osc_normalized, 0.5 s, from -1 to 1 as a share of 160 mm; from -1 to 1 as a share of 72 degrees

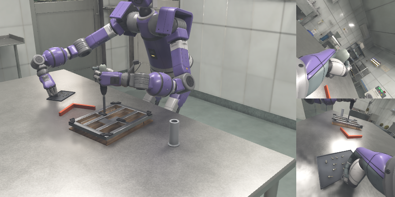R 534 -292 -2, -28 5 -96, 35 94 -5, 0, tips 18 39 105, 19 52 107, 6 43 71, -10 41 63. L 568 132 235, 5 -100 6, -100 -5 -5, 0, tips 35 -64 103, 20 -38 67, 5 -37 66, -10 -34 61. Base. Camera 1412 1287 636, -67 -65 -35, -69 72 -1

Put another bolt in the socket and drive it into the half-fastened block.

[0.000, 0.000, 0.000, 0.000, 0.000, 0.000, 0.99, 0.000, 0.000, 0.000, 0.000, 0.000, 0.000, 0.000, 0.000, 0.000, 0.000, 0.000, 0.000, -0.002, -0.003, 0.016, 0.000, 0.000, 0.000, 1.00, 0.000, 0.000, 0.000, 0.008, 0.000, -0.006, 0.000, 0.000, 0.000, 0.000, 0.000, 0.000, 0.000, 0.000, 0.000]
